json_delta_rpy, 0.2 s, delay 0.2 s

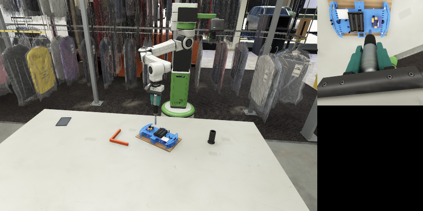R 877 -179 251, -4 1 -100, -31 -95 1, 31. Base. Camera 1980 -78 810, -88 -7 -46, -8 100 2

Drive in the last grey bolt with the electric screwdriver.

{"arm": {"position": {"x": 32.6, "y": 25.1, "z": -0.7}, "rotation": {"roll": -0.5, "pitch": -0.5, "yaw": -5.8}, "grip": 0.00}}
